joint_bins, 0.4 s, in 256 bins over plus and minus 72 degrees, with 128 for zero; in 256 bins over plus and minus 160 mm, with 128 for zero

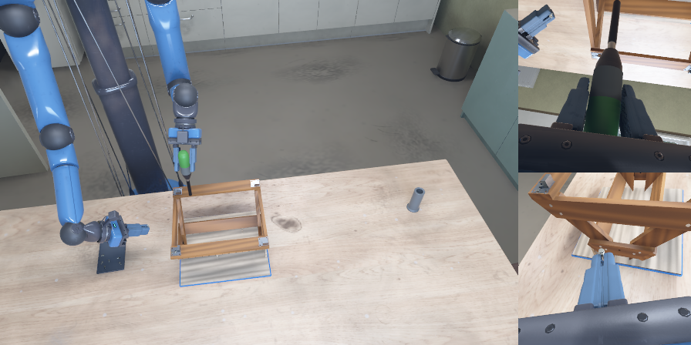R joints 10 27 44 57 -88 68, 560 -109 934, -1 85 -53, 100 2 0, 2. L joints -10 5 122 14 -88 -14, 547 74 1132, 56 -35 -75, 50 87 -4, 38. Torso joints 832. Base. Camera 1428 -93 2051, -60 29 -74, 46 89 -3

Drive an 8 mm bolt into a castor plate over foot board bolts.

128 129 125 131 128 127 0 111 140 112 129 129 124 77 128 128 128 128
